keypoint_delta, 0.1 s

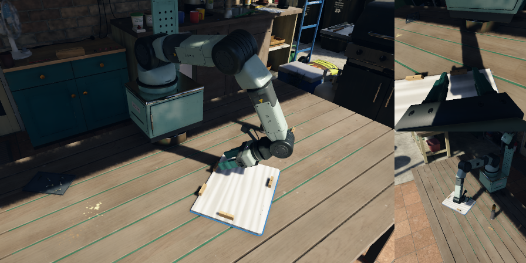R 107 646 793, -75 58 33, 38 -3 92, 57. Camera 697, 0 55 84, 100 -1 0

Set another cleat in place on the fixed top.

R539481501512516496504506498
